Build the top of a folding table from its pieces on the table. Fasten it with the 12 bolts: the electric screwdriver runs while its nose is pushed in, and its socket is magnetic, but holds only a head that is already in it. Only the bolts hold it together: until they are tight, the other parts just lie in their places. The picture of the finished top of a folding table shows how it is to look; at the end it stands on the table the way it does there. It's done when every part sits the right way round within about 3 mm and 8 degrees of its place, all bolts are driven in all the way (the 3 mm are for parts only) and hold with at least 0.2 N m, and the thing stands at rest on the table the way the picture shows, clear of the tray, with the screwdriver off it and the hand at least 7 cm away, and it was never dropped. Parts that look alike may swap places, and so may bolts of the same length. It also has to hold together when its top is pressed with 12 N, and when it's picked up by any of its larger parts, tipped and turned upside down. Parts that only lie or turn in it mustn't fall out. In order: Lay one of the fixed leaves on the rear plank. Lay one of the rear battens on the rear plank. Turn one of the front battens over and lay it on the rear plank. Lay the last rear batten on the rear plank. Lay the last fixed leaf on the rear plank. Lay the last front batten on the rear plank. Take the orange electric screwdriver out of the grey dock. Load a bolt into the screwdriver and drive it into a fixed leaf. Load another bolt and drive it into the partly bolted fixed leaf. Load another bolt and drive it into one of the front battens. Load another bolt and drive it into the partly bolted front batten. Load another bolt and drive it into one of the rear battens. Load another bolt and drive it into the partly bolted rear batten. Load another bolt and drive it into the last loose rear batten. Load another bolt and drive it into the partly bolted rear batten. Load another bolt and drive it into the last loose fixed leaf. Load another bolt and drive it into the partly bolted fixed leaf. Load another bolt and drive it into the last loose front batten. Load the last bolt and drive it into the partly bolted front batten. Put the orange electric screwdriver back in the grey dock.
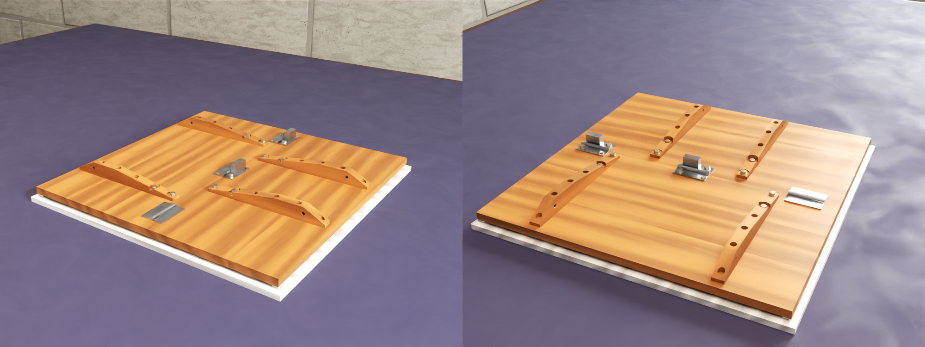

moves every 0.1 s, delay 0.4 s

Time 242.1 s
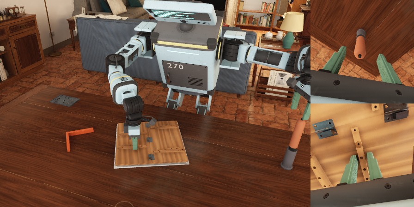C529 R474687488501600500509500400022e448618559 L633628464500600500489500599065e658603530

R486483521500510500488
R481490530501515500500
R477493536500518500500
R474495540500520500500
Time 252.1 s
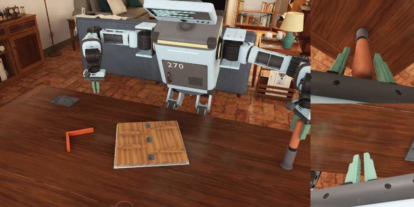C529 R415669585500600499400500499009e404608661 L638651464500600500489500599035e663610536

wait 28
L500498500
L500494500
L501487500
L500476500
L500468500
L500464501
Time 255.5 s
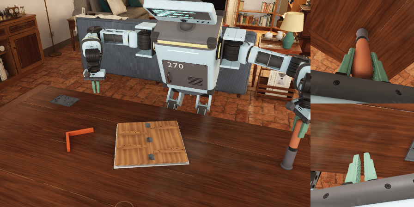C529 R415669585500600499400500499009e404608661 L638651464500600500489500599032e663610536

L499463501
L498463501
L493467502e493487493
L483474506501500501500e495486497
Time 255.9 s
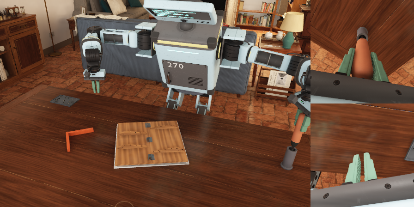C529 R415669585500600499400500499009e404608661 L638640464500600500489500599032e662606534

Re500503500 L472483511502500502500e498486499
L462493515502500504500
L456500519502500505500e499498499
L452501520502500505500
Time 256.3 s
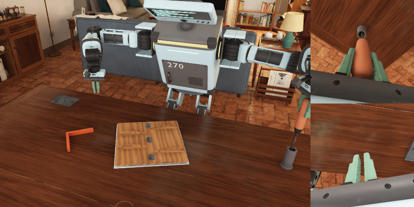C529 R415669585500600499400500499009e404608661 L637627465499600500489500599032e659603532

L451504520503500505500
L451504519503500505500
L451502519503500505500
L451502519503500505500e489499490
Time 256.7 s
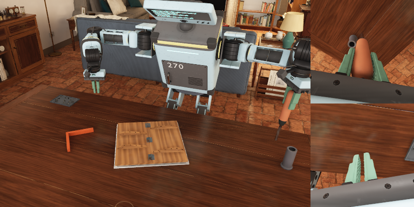C529 R415668585500600499400500499009e404608661 L619623472494600503490497599032e658599531

L450502519503500505500
L450502519503500505500
L450503520503500506500
L450502520503500506500e483499488
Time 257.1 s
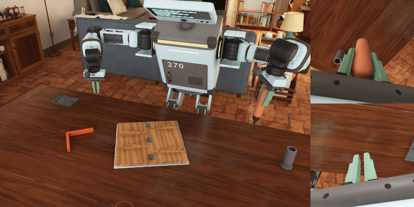C529 R415669585500600499400500499009e404608661 L597625481487599507490492599032e654600527

L450502519503500505500
L452501519503500505500
L451502520503500505500
L451503520502500505500
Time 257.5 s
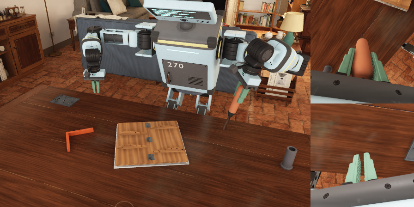C529 R415669585500600499400500499009e404608661 L576626490479597511491486599032e646600522

L451502519502500505500e473500488
Re500502500 L451502520503500505500
L452502520503500505500
L451502519503500505500
